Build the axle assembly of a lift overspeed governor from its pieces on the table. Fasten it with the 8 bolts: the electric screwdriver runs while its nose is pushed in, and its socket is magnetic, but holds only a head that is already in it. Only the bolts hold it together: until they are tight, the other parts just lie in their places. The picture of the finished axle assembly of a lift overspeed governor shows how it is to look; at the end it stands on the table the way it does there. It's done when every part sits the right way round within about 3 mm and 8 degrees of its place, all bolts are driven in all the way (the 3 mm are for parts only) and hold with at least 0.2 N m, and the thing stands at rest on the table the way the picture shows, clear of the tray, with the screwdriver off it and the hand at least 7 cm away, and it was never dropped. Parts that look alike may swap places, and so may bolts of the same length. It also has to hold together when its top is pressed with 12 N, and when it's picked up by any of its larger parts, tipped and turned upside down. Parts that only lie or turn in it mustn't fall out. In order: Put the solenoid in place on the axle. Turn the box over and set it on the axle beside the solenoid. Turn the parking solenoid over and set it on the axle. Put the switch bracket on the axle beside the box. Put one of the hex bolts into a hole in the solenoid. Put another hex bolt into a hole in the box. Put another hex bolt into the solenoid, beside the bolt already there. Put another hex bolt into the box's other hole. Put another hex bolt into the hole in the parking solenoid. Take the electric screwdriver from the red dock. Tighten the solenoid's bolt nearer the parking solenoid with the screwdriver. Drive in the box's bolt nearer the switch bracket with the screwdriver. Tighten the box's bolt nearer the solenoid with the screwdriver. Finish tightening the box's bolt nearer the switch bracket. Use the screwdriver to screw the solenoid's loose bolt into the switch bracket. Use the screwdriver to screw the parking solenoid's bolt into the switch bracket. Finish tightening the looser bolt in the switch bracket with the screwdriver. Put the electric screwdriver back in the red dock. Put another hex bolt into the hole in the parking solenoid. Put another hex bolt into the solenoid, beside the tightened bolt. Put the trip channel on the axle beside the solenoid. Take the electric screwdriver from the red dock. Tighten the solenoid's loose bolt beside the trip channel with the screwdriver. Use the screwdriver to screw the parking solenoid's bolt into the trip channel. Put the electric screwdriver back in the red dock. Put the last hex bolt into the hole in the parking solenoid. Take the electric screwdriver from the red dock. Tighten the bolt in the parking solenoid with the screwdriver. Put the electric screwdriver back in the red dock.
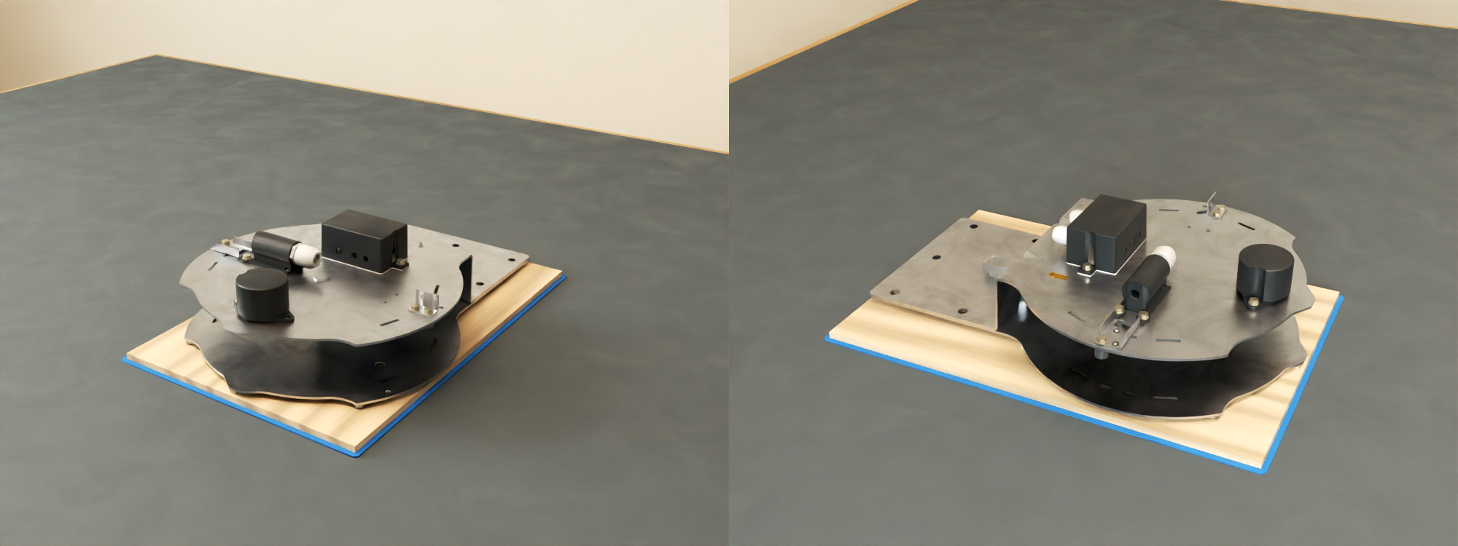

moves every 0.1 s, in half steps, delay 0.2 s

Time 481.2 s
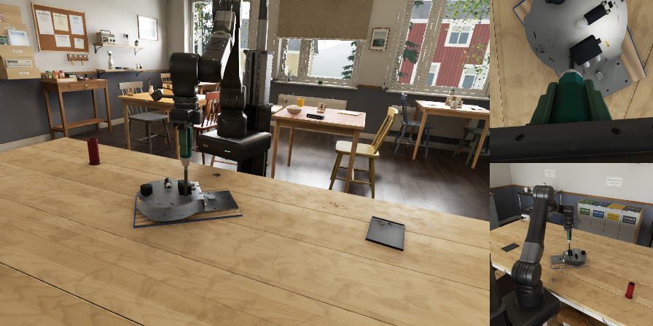C520 R462567454499600501516499599031e485463532

hold
hold
hold
hold
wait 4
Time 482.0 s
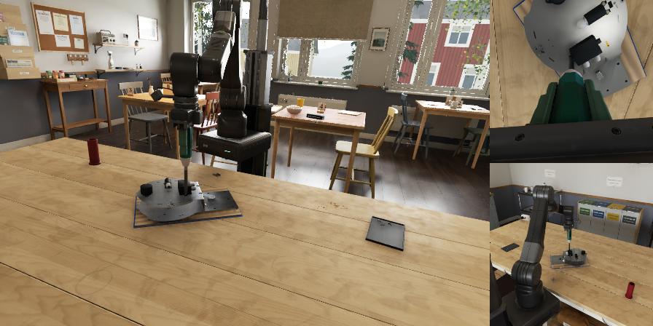C520 R462567454499600501516499599031e485463532

hold
hold
hold
hold
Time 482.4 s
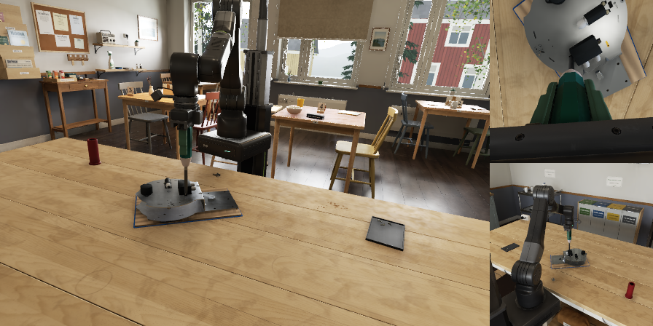C520 R462567454499600501516499599031e485463532

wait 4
R499500503
R499498503
R499496503
R499496503
R499494503
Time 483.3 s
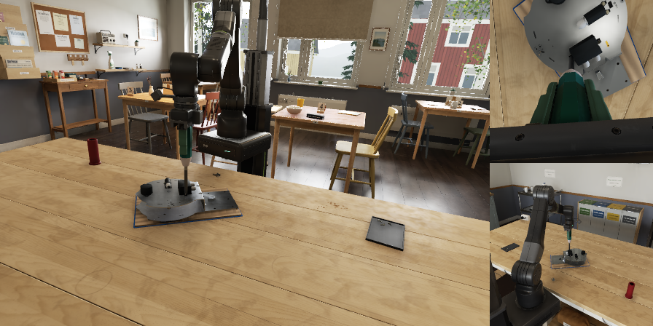C520 R462567454499600501516499599031e485463532

hold
R497494504
hold
R497496504
hold
R499500503
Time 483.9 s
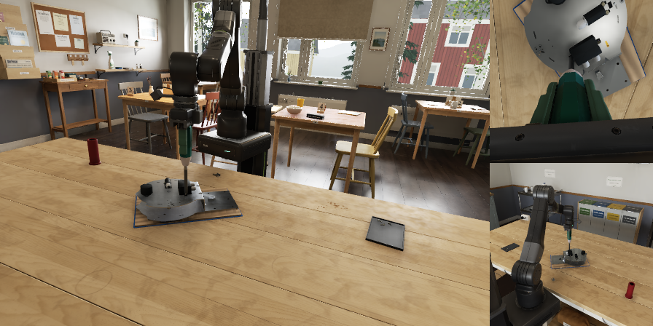C520 R461566454499600501516499599031e484463532

R499502503
hold
R499504503
hold
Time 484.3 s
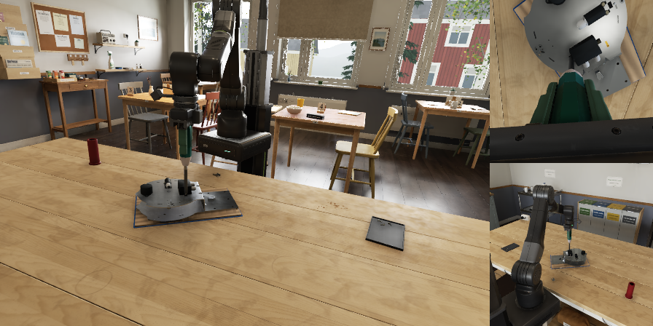C520 R462566454499600501516500599031e484463532

hold
hold
hold
hold
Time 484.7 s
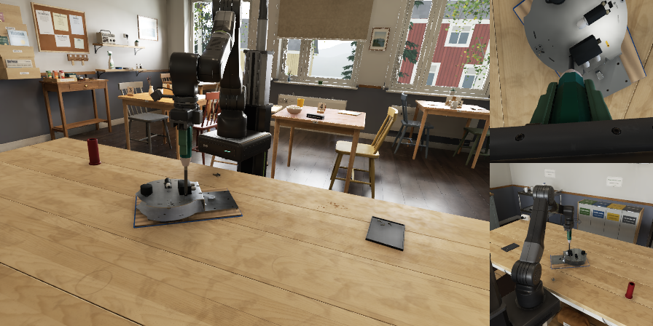C520 R462567454499600501516500599031e484463532

hold
hold
hold
hold
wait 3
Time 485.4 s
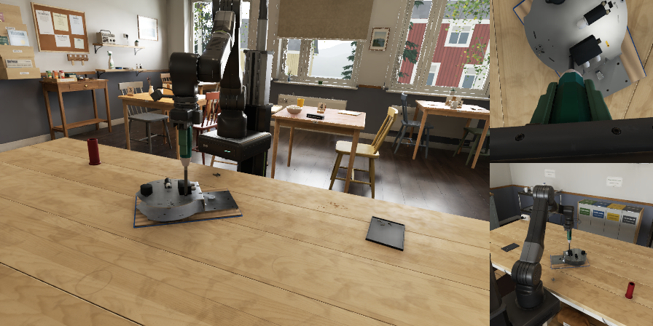C520 R462567454499600501516500599031e484463532

hold
hold
hold
hold
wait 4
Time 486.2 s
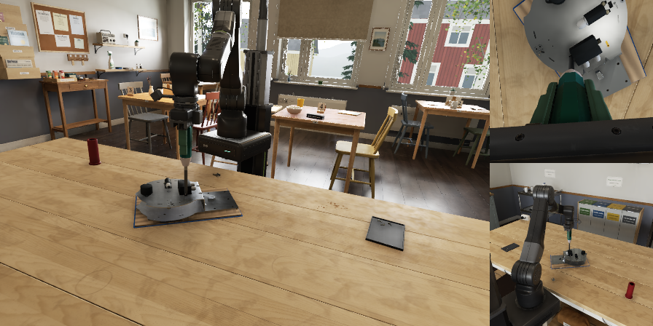C520 R462567454499600501516500599031e484463532

hold
hold
hold
hold
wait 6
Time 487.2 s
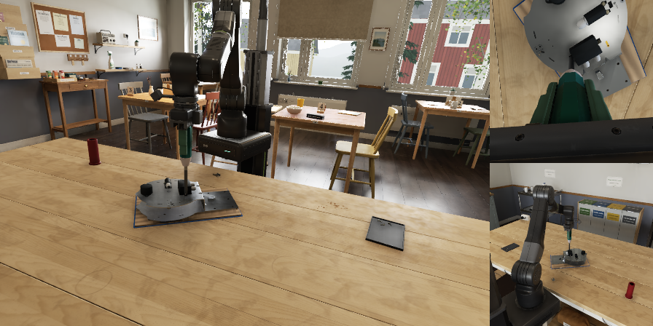C520 R462567454499600501516500599031e484463532

hold
hold
hold
hold
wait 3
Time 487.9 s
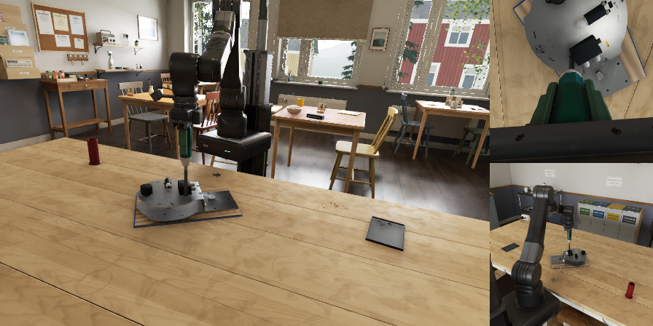C520 R462567454499600501516500599031e484463532

hold
hold
hold
hold
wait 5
